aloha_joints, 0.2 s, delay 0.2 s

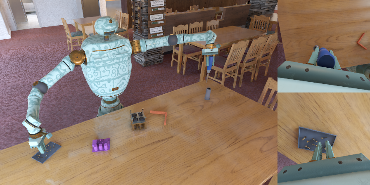R joints 36 66 -32 64 101 -96 -43, 429 -602 59, 0 1 -100, 86 -50 0, 13. L joints 120 70 -103 41 138 -106 -16, 488 671 338, 32 -12 -94, -34 -94 0, 32. Torso joints 320. Base. Camera 1409 -492 930, -74 42 -52, 50 86 -2
[2.090, 1.228, -1.799, 0.713, 2.406, -1.852, -0.274, 0.29, 0.627, 1.147, -0.553, 1.123, 1.756, -1.672, -0.743, 0.12, 0.320, 0.000, 0.000, 0.000]

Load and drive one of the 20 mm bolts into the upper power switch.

[2.095, 1.231, -1.799, 0.721, 2.403, -1.853, -0.270, 0.00, 0.666, 1.102, -0.556, 1.029, 1.712, -1.661, -0.796, 0.12, 0.320, 0.000, 0.000, 0.000]
